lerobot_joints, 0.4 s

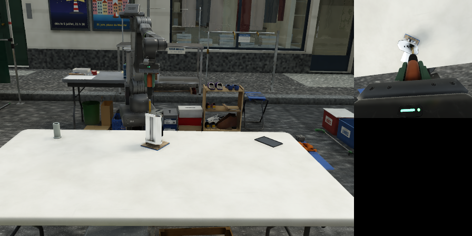R joints -8 20 76 0 83 24, 519 -4 1130, -1 1 -100, -29 -96 0, 29. Torso joints 445. Base. Camera 2295 -313 1518, -92 25 -31, 25 97 2
{"j1.pos": -7.6, "j2.pos": 20.3, "j3.pos": 76.4, "j4.pos": 0.2, "j5.pos": 83.2, "j6.pos": 24.1, "grip.pos": 27, "t1.pos": 445.0, "forward.pos": 0.0, "left.pos": 0.0, "turn_left.pos": 0.0}

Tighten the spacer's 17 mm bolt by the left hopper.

{"j1.pos": -7.5, "j2.pos": 20.4, "j3.pos": 76.4, "j4.pos": 0.3, "j5.pos": 83.2, "j6.pos": 24.1, "grip.pos": 0, "t1.pos": 445.1, "forward.pos": 0.0, "left.pos": 0.1, "turn_left.pos": 0.0}
